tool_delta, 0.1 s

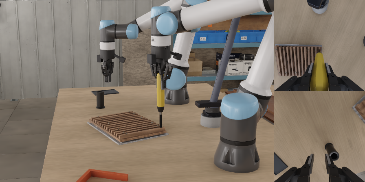R -153 389 1970, 0 100 0, -27 0 -96, 30. L 95 316 1497, 2 100 2, 50 1 -87, 29. Camera 539, 0 23 97, 100 0 0

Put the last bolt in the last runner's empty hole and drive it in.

L500501502500499500491
